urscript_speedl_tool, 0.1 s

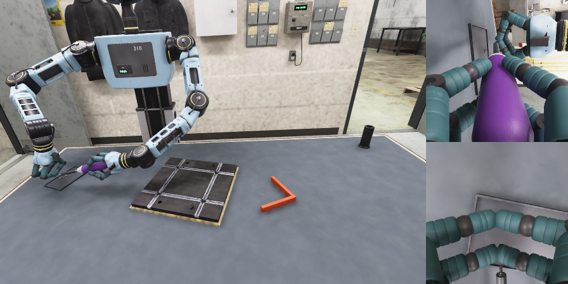R -686 512 747, -19 98 3, 16 -1 99, 0, tips 19 -7 109, 19 5 108, -19 5 108, -19 -5 108. L -490 465 727, -97 22 8, -21 -97 16, 8, tips 21 12 130, 19 -13 130, -19 -7 128, -19 7 128. Base. Camera 548, -2 46 89, 100 5 0

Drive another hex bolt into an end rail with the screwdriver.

speedl(in_tool([0.004, -0.001, 0.002, 0.00, 0.00, 0.00]), a=5) # right
rq_move(254) # right
set_thumb([0.000, 0.000, 0.000]) # right
set_index([0.000, 0.000, 0.000]) # right
set_middle([0.000, 0.000, 0.000]) # right
set_ring([0.000, 0.000, 0.000]) # right
speedl(in_tool([0.000, 0.000, 0.000, 0.00, 0.00, 0.00]), a=5) # left
rq_move(255) # left
set_thumb([0.000, 0.000, 0.000]) # left
set_index([0.000, 0.000, 0.000]) # left
set_middle([0.000, 0.000, 0.000]) # left
set_ring([0.000, 0.000, 0.000]) # left
set_base([0.000, 0.000, 0.00])
